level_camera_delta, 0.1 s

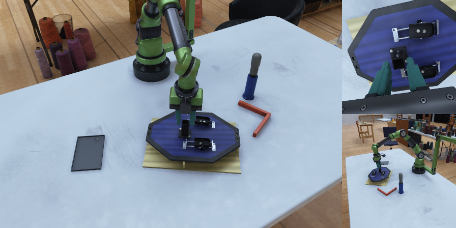R 41 651 670, 1 100 9, 100 0 -9, 32. Camera 768, -1 68 73, 100 1 0

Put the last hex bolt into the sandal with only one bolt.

R500485499500500500500
